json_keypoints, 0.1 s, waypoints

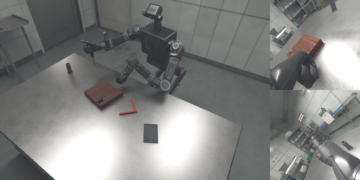R 619 -258 320, 96 28 -1, 28 -96 -3, 0, tips 66 95 80, 22 43 71, 5 42 71, -11 40 70, -29 46 72. L 471 -18 35, 1 0 -100, -91 41 -1, 0, tips 18 -40 106, 19 -52 107, 6 -45 64, -10 -42 57, -22 -41 52. Base. Camera 1242 891 1059, -53 -51 -68, -70 72 1
{"right": {"points": [504.2, -292.1, 321.2, 616.6, -248.7, 320.1, 622.2, -267.9, 319.5], "thumb": [65.6, 94.8, 79.9], "index": [22.3, 43.3, 70.7], "middle": [4.9, 42.2, 70.7], "ring": [-11.2, 39.8, 69.8], "little": [-28.9, 46.1, 72.1]}, "left": {"points": [470.7, -17.1, 154.8, 462.3, -13.5, 34.7, 480.5, -21.8, 34.8], "thumb": [17.9, -40.2, 105.8], "index": [19.4, -52.4, 107.5], "middle": [6.1, -44.5, 63.9], "ring": [-10.3, -42.1, 57.3], "little": [-21.7, -41.2, 52.0]}, "base": [0.0, 0.0, 0.000]}

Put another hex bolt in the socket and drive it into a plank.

{"right": {"points": [537.3, -300.1, 326.3, 648.0, -252.8, 325.9, 654.3, -271.7, 323.7], "thumb": [64.3, 95.5, 80.0], "index": [22.3, 44.7, 67.4], "middle": [5.0, 43.4, 66.7], "ring": [-11.4, 41.1, 66.5], "little": [-29.1, 46.2, 71.0]}, "left": {"points": [478.4, -25.1, 204.8, 469.3, -20.7, 84.8, 487.5, -28.9, 84.7], "thumb": [18.0, -42.2, 104.8], "index": [19.3, -49.0, 105.7], "middle": [6.1, -44.6, 63.8], "ring": [-9.6, -41.5, 57.8], "little": [-21.3, -41.1, 51.9]}, "base": [0.1, 0.0, 0.000]}
